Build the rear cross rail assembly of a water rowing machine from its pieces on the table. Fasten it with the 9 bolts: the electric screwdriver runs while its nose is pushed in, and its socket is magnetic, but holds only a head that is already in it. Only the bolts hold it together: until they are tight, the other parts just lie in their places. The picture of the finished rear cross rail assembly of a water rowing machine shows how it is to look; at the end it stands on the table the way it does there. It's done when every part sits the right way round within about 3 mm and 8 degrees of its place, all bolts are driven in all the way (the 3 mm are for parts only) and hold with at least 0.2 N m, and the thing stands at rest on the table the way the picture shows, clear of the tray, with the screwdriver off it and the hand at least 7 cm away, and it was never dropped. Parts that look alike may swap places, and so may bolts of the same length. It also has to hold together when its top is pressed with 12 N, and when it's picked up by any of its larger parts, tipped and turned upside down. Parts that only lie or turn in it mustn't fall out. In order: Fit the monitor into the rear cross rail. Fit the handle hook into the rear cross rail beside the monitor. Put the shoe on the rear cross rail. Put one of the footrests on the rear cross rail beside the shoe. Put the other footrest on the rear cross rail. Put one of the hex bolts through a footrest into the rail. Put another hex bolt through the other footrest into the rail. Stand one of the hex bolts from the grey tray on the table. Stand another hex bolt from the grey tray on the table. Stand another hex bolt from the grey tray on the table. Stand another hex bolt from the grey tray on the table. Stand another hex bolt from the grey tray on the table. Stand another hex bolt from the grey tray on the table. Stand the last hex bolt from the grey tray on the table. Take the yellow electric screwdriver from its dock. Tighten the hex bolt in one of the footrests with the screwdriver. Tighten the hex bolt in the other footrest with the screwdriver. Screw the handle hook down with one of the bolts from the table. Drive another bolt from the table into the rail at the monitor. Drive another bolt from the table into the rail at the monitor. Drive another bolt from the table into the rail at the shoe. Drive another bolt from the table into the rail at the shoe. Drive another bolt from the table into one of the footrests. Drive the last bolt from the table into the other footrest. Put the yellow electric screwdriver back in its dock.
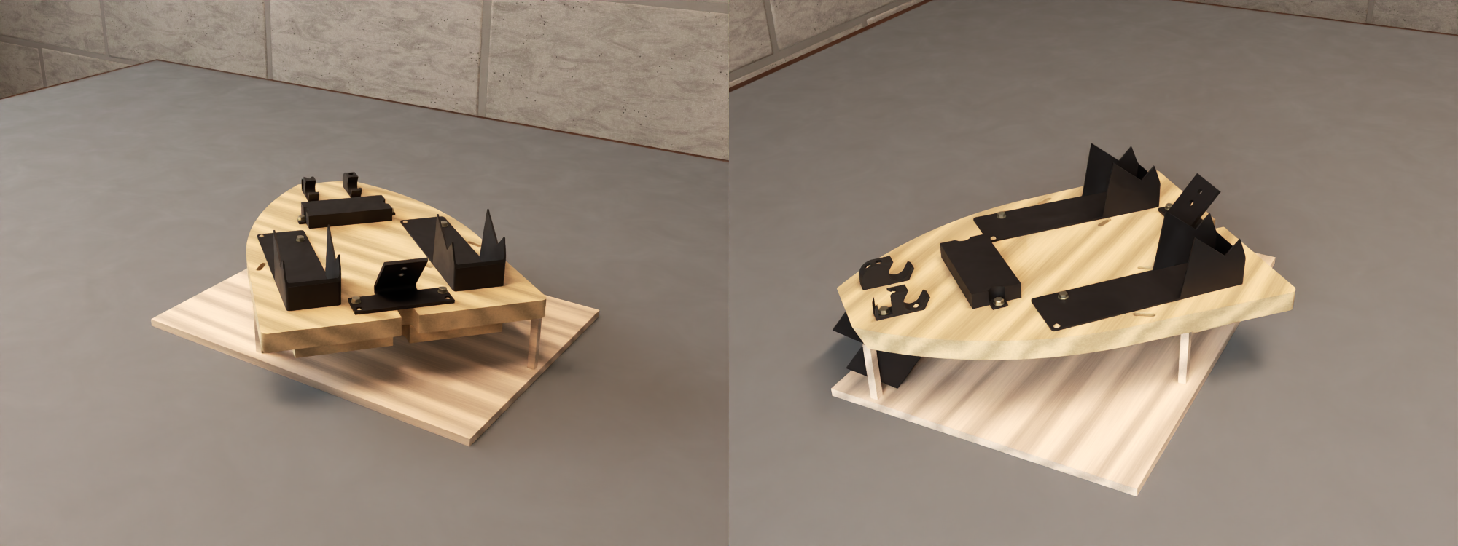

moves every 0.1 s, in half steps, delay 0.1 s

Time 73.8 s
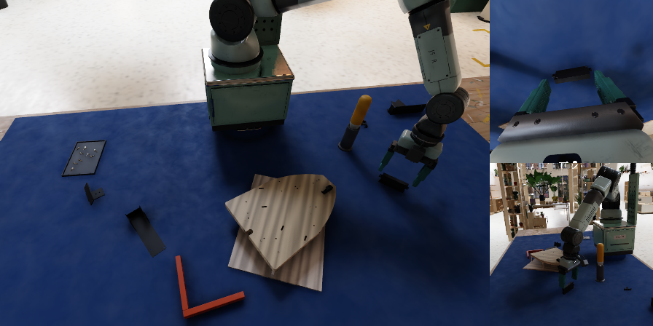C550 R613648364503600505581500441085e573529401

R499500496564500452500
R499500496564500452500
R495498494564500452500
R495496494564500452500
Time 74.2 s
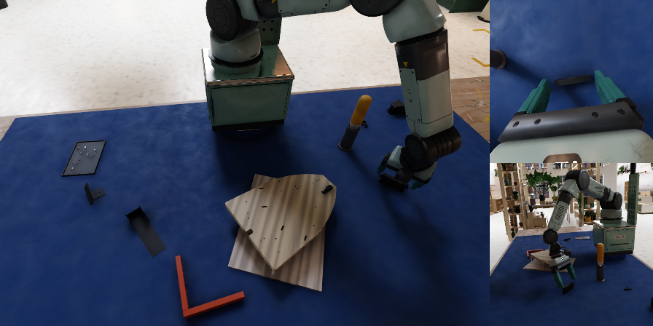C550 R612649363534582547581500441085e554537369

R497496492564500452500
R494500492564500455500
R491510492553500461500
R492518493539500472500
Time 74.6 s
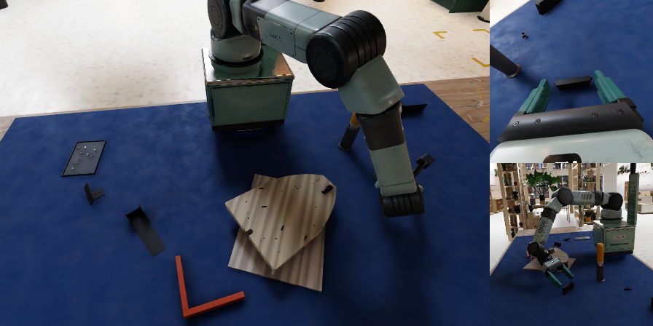C550 R611648362552546572581500442085e540563354

R498516497522500483500
R500508500
hold
hold
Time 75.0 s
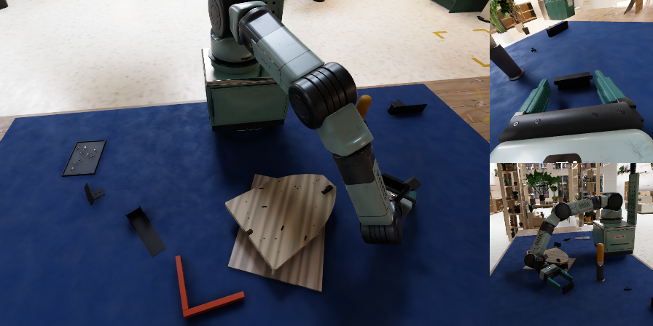C550 R611651361556530577581499442085e538573354

R498502501
hold
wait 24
R508500507
R516500513503502500460
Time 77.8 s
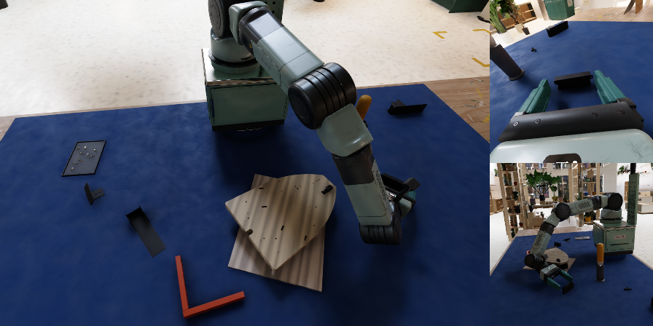C550 R611651361556530577581500442085e538573354

R516500513503502500460
R507502505500500500460
R501500502500500500460
R500500500500500500490
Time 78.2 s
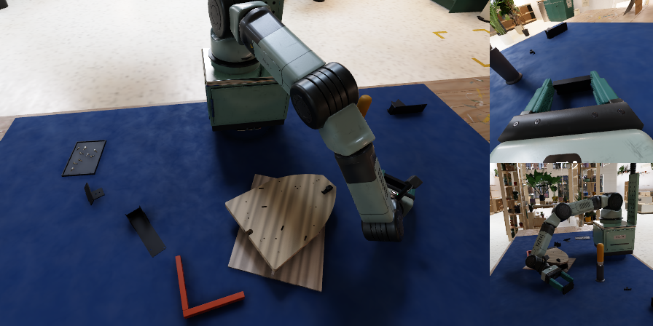C550 R613651363556529577581500441071e539574354

R500500500500500500490
R500500500500500500490
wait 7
Re493504498
hold
hold
hold
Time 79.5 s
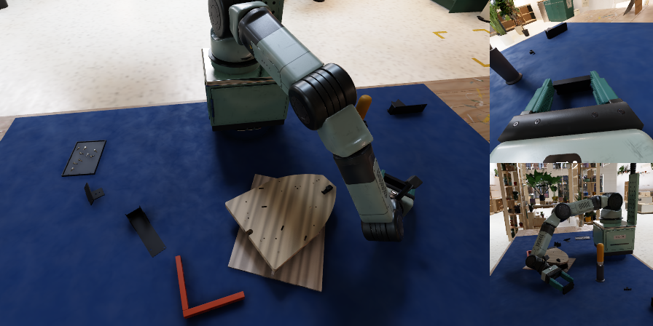C550 R613651363556529577581500441071e538574354

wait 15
R500484500
R500464500
R495436497497500502500
R487418493492502506500
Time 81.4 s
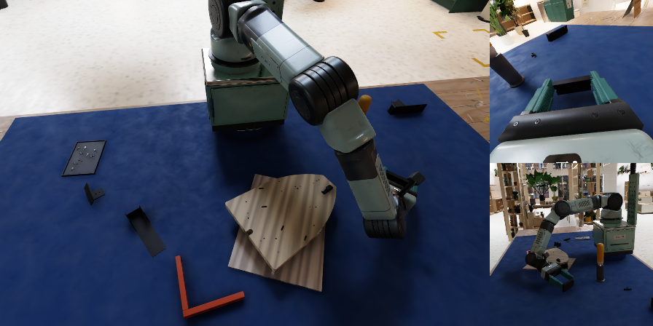C550 R613644363556530577581500441071e537566353

R466420483481504515500
R441434473469508525500
R420456463459510535500
R407476459453512540500
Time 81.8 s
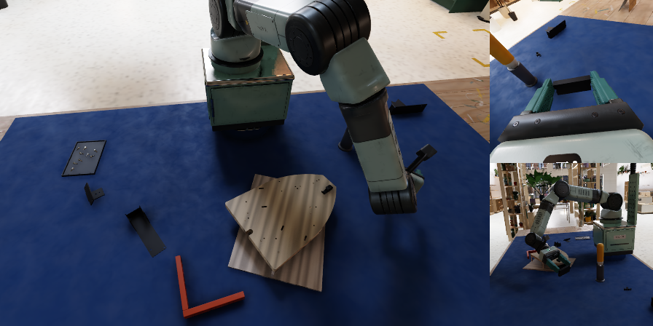C550 R601630357554555564577500436071e531535355

R401492461451512544500
R397502466450514550500
R394508469450514552500
R394510472451514551500
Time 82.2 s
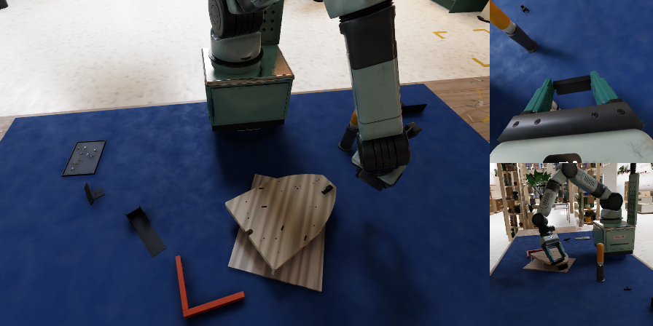C550 R579629350534588533569500428071e532511369

R393510477452514553500
R392510483455514556500
R392514486455514559500
R397520492456514557500
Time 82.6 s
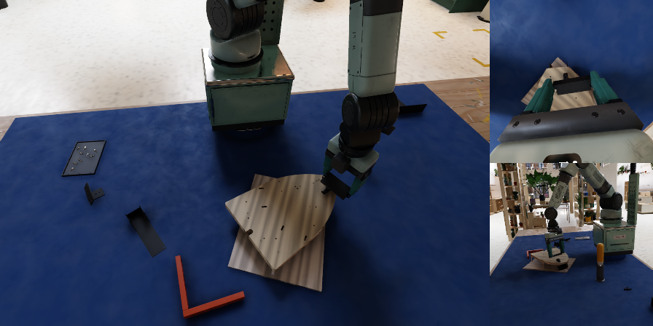C550 R556631346499600499561500421071e545503387

R422528495466512544500
R455536497481506528500
R480532498493502513500
R494522499497500505500
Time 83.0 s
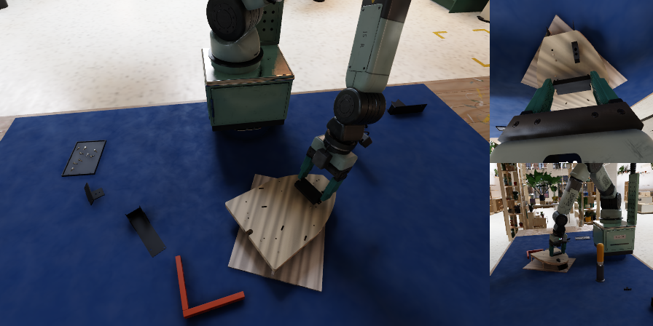C550 R545638345477596484556500417071e560511396

R502512499
R503508500
hold
hold
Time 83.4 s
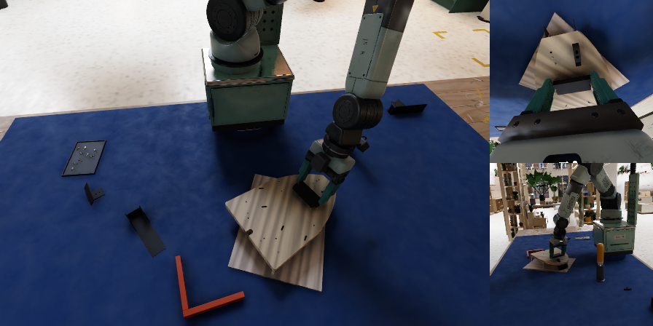C550 R545639345477596483556499417071e561512396

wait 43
R498502501
R498508501
R500510503
R500508503
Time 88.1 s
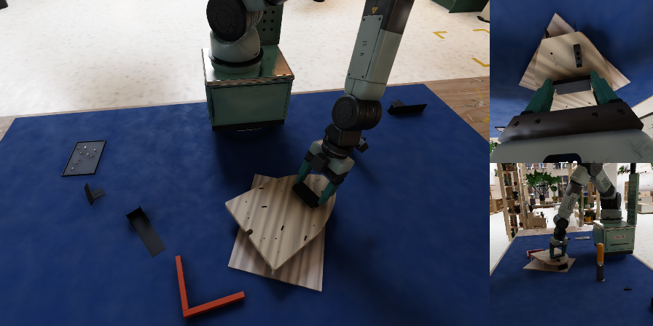C550 R545641345476596483556499417071e561513395

R498504501
R499504498
hold
hold
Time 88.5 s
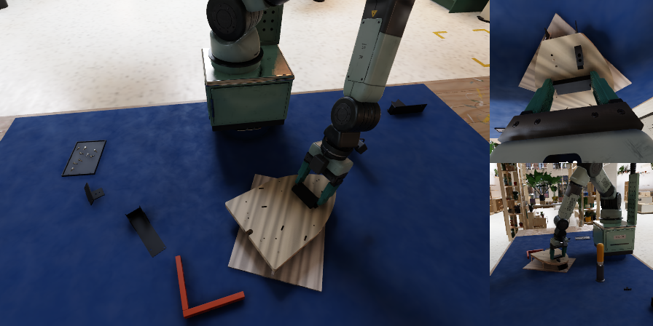C550 R545641345476596483556499417071e562514395

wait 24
R500502500500500500514
hold
hold
R500500500
hold
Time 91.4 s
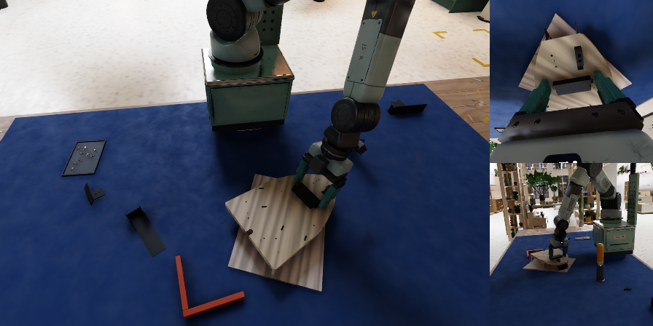C550 R545641345476596483556499417085e562514395

hold
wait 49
R500498500e505502506
R500480500
R501458502500500500503
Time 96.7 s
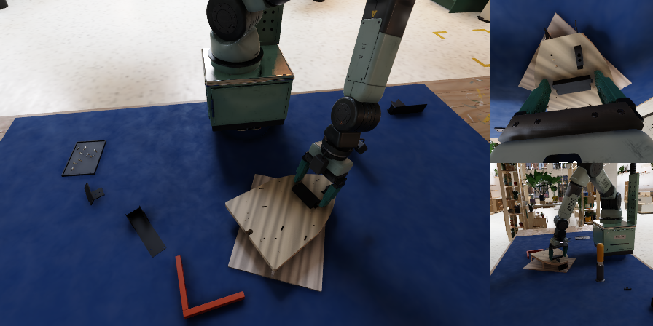C550 R545638345477596483557499418085e562513396

R507430502500496500500
R515414506502490499496
R537412514503474498500
R561424526503458498494
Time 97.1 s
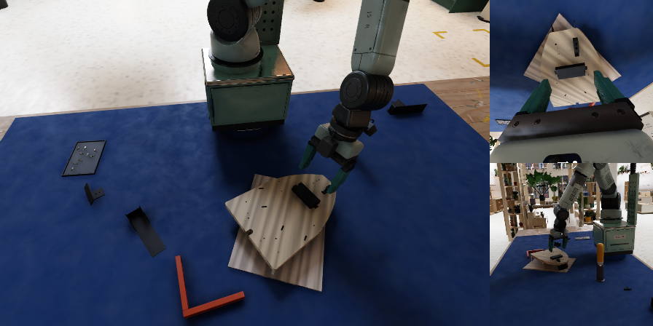C550 R549623347479596482564499423081e556501406

R579446539505444496500
R590464549506434495496
R593482557508430497500
R592494565508430497497
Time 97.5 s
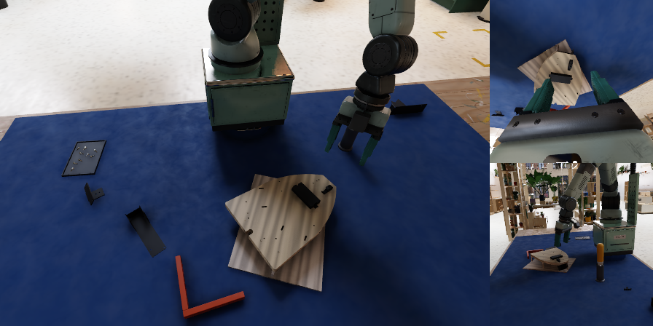C550 R567615356491597479591500459072e551493415

R590500572509430498500
R585500576509430498496
R579500581510430500500
R573500583508432501496
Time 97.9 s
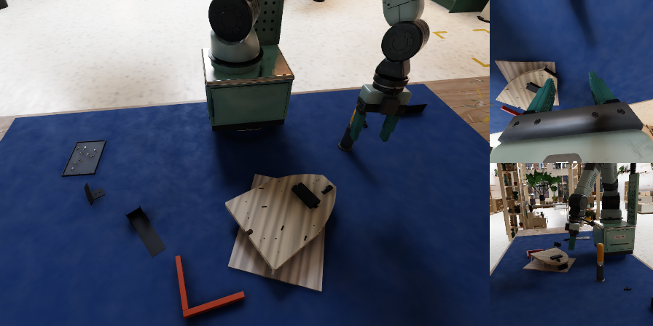C550 R587615375502599484599501516061e549491417

R568500586508434501500
R565502592508434501496
R557500592508434504500
R552500599507434505497
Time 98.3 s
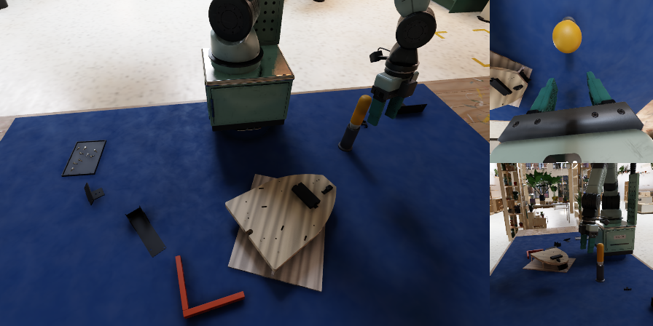C550 R600615394506599491579501561054e550492420

R546502601507436505500
R543506603505436506496
R537516598505436506500
R532528599505438506500
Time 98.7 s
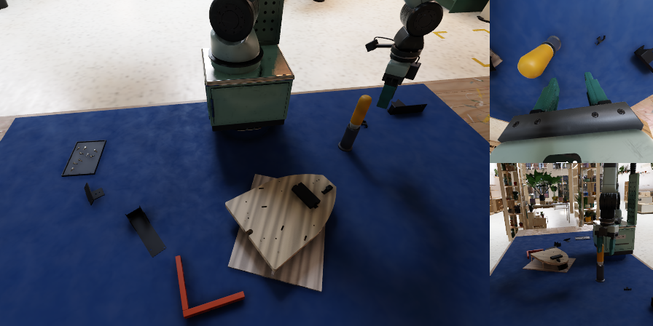C550 R609617416504600497541501591050e555494424

R522546589502446506500
R518564580501452504497
R513584561502462503500
R508594539501476502500
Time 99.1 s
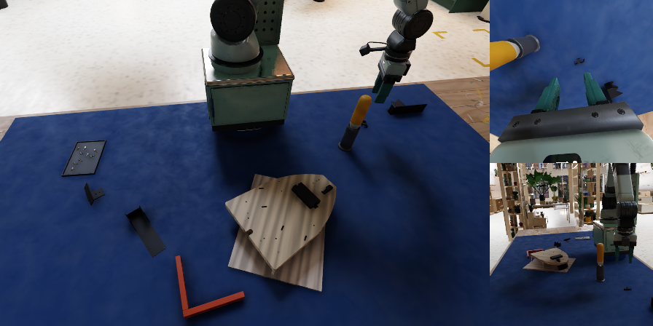C550 R612630430501600499512501599047e565504428

R503600520501488502500
R502600509500496500500
R500588503
R498566501
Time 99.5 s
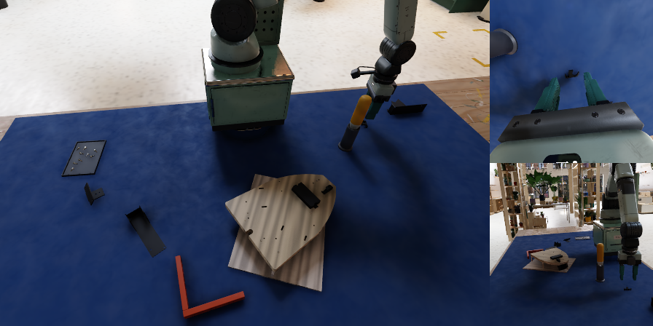C550 R613650434500600499507501600047e575519430

R499534498
R500512500
hold
hold
hold
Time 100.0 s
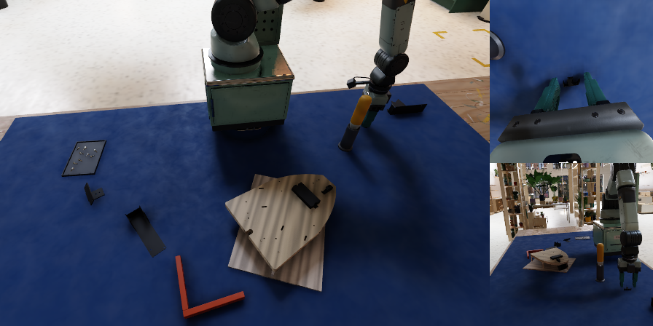C550 R613655434500600499507501600047e577522431

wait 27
R499510498
R498524497503498500460
R499522498503498500460
R500510500500500500460
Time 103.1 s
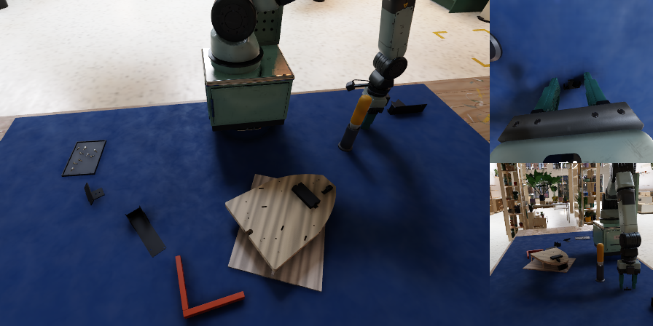C550 R612658433500600500506500600038e578525429

R498500501500500500462
hold
R500500500
hold
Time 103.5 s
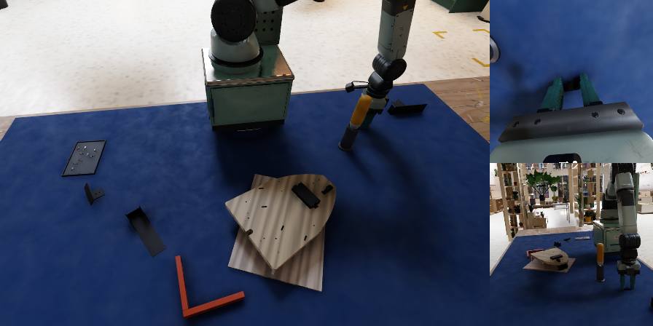C550 R612658433500600500506500600034e578525429

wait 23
R499490496500498503500
R499474488501496507500
R493468465500488520500
R485470433500476538500
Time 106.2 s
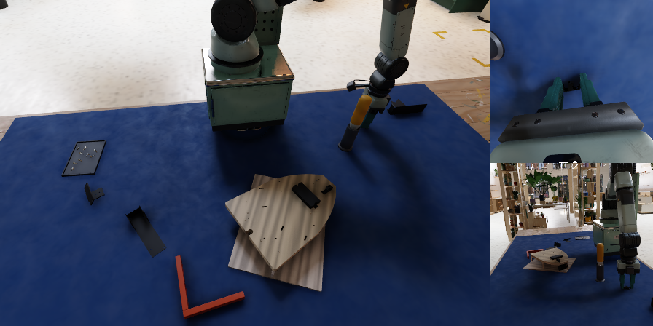C550 R612655432496600500504500600034e577523426

R479478409498466552500
R474484399496464559500
R468488395490464559500
R465490390485464558500
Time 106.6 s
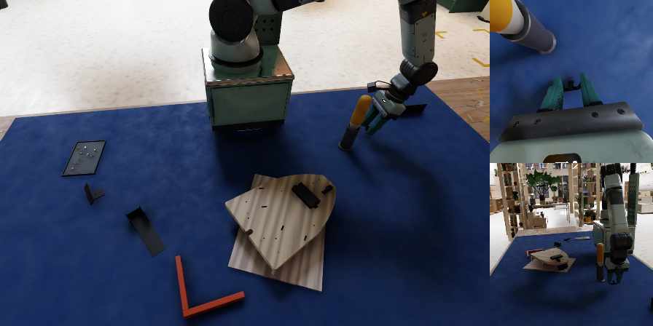C550 R606650409456589490476499597034e580534416

R464492393481462556500
R460494394476462557500
R457496397474464554500
R454498396470462552500
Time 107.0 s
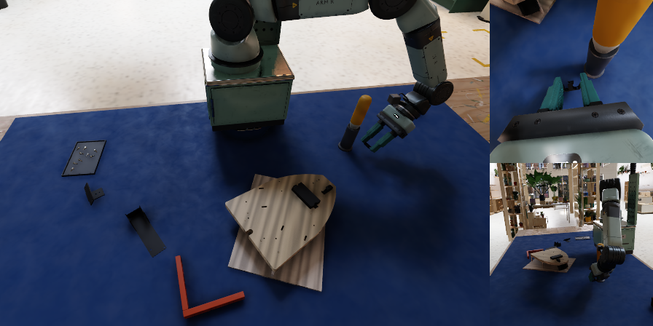C550 R599649389433566466455499589034e585551417

R463508417474468541500
R475520446481478528500
R488524471488488514500
R497520490
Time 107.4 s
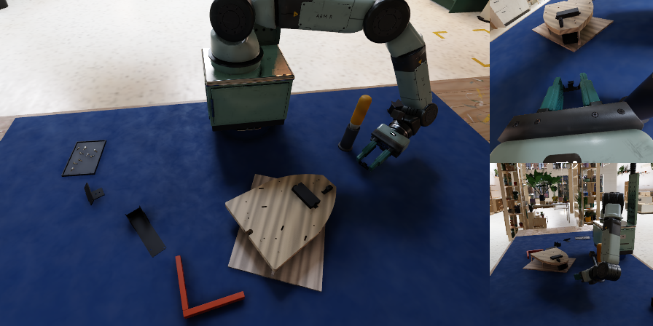C550 R592651374427540445439499579034e586564420

R500512497
R500508500
hold
hold
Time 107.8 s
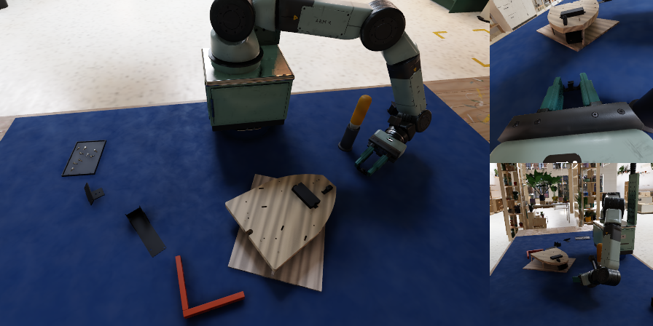C550 R592653374427539443438500579034e586566420

hold
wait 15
R500502500
R500506500
R500508500
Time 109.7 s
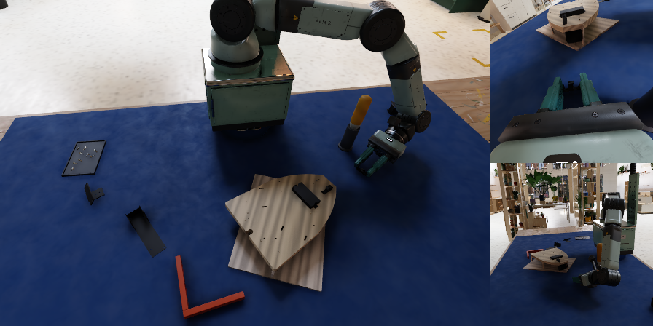C550 R592654374427539443438500579034e586567420

R501508502
R503508500
hold
hold
